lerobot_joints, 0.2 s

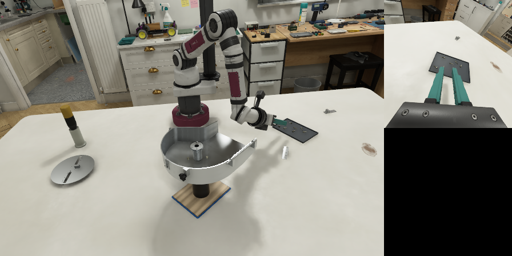R joints -31 52 117 63 71 -21, 176 353 59, -46 72 -51, 74 63 22, 20. Camera 993 50 613, -83 -4 -56, 1 100 -9
{"j1.pos": -31.5, "j2.pos": 51.8, "j3.pos": 117.0, "j4.pos": 62.8, "j5.pos": 70.8, "j6.pos": -21.5, "grip.pos": 25}

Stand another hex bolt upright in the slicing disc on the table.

{"j1.pos": -33.3, "j2.pos": 58.4, "j3.pos": 116.3, "j4.pos": 67.7, "j5.pos": 76.4, "j6.pos": -20.3, "grip.pos": 25}
